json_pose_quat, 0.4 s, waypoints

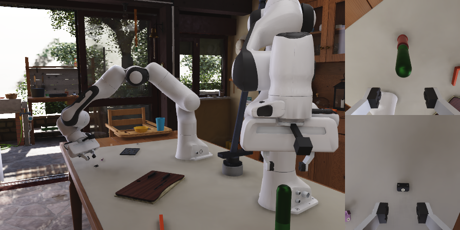R 604 -452 48, -44 60 -67, 81 59 0, 38. L 367 681 285, 0 0 -100, 87 -50 1, 58. Camera 863 1145 487, -42 -90 -14, -90 43 -1
{"right": {"position": [0.604, -0.452, 0.048], "rotation": [0.360, -0.413, -0.816, -0.183], "gripper": 0.038}, "left": {"position": [0.367, 0.681, 0.285], "rotation": [0.003, 0.866, 0.500, 0.001], "gripper": 0.058}}

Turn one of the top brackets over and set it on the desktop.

{"right": {"position": [0.584, -0.422, 0.014], "rotation": [0.359, -0.419, -0.813, -0.185]}}
